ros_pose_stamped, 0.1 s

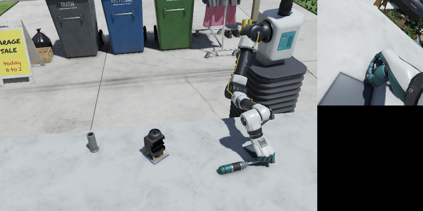R 565 -352 770, -5 15 -99, 99 13 -3, 0, tips 18 41 105, 19 54 106, 7 45 63, -10 43 56, -22 41 51. Base. Camera 1325 -998 1750, -80 16 -58, 24 97 -6
pose: {position: {x: 0.5647, y: -0.3522, z: 0.7703}, orientation: {x: -0.659, y: -0.748, z: -0.042, w: 0.069}}
gripper: {position: 0.0000}
thumb: {thumb_x: 0.0183, thumb_y: 0.0411, thumb_z: 0.1047}
index: {index_x: 0.0192, index_y: 0.0538, index_z: 0.1063}
middle: {middle_x: 0.0066, middle_y: 0.0447, middle_z: 0.0628}
ring: {ring_x: -0.0099, ring_y: 0.0432, ring_z: 0.0557}
little: {little_x: -0.0216, little_y: 0.0415, little_z: 0.0506}
base: {forward: 0.0000, left: 0.0000, turn_left: 0.000}

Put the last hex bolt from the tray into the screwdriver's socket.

pose: {position: {x: 0.5670, y: -0.3534, z: 0.7714}, orientation: {x: -0.654, y: -0.750, z: -0.093, w: 0.024}}
thumb: {thumb_x: 0.0191, thumb_y: 0.0522, thumb_z: 0.0976}
index: {index_x: 0.0222, index_y: 0.0418, index_z: 0.0983}
middle: {middle_x: 0.0066, middle_y: 0.0445, middle_z: 0.0635}
ring: {ring_x: -0.0101, ring_y: 0.0435, ring_z: 0.0556}
little: {little_x: -0.0208, little_y: 0.0406, little_z: 0.0513}
base: {forward: 0.0002, left: 0.0001, turn_left: 0.000}
